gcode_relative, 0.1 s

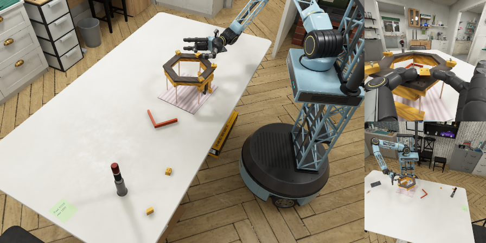R 672 -111 205, 64 76 -1, 76 -64 0, 34, tips 0 -30 158, 30 123 159, 0 27 160, -30 125 157. Base. Camera 581 1306 1154, 9 -67 -73, -99 -13 0

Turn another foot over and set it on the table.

G91 G1 X0.1 Y-0.2 Z1.6 A-1.1 B0.9 C0.0 S35.8
